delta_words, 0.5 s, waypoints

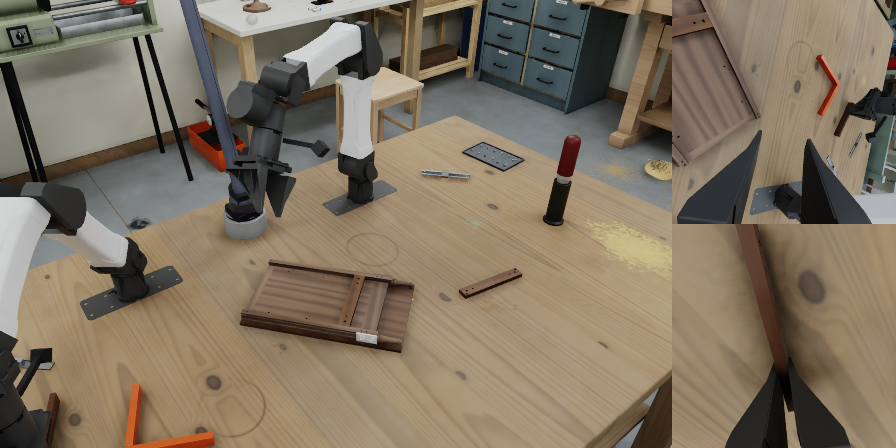R -458 766 502, 1 100 -1, 97 -1 23, 9. L -128 560 846, -17 76 -62, -66 -56 -51, 41. Camera 782, -1 58 82, 100 2 0

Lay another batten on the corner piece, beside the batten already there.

R right 2 up 17 tipaway 0 close 4 L left 9 down 21 near 19 tipaway 0
